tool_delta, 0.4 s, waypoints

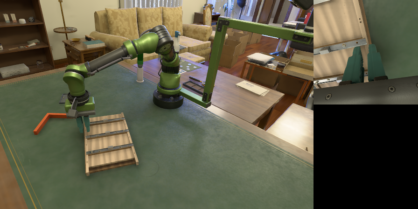R -250 491 593, -1 100 3, -96 0 -28, 13. Camera 1331, 3 53 85, 100 -5 0

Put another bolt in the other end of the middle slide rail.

R342532506499532507500
